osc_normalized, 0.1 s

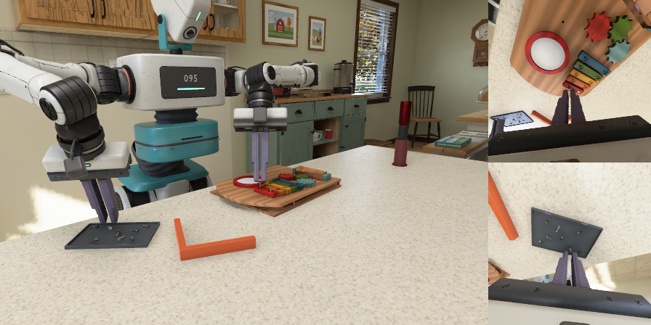R 400 -368 30, -35 23 -91, -54 -84 0, 10. L 514 -50 68, 30 -31 -90, 72 70 0, 6. Base. Camera 1026 -543 283, -73 63 -25, 66 75 -2

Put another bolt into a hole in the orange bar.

[0.001, 0.001, -0.018, 0.000, 0.000, 0.000, 0.85, 0.000, 0.003, -0.004, 0.000, 0.000, 0.000, 0.94, 0.000, 0.000, 0.000]
